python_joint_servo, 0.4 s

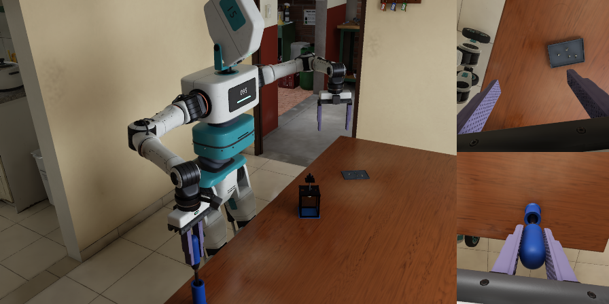R joints 109 80 -113 60 -85 88 -20, 396 -664 950, 0 1 -100, 0 -100 -1, 32. L joints 102 67 -94 112 97 -95 -14, 410 318 1000, 0 0 -100, 86 50 0, 109. Torso joints 379. Base. Camera 1050 -1384 1700, -53 74 -41, 82 56 -5
right.servo_j([1.901, 1.395, -1.975, 1.052, -1.481, 1.532, -0.355])
right.gripper.move(0.032)
left.servo_j([1.782, 1.164, -1.643, 1.963, 1.692, -1.653, -0.242])
left.gripper.move(0.109)
torso.move(0.379)
base.move(0.000, 0.000, 0.000)

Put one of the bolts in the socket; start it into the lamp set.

right.servo_j([1.984, 1.379, -1.914, 1.029, -1.536, 1.667, -0.360])
right.gripper.move(0.022)
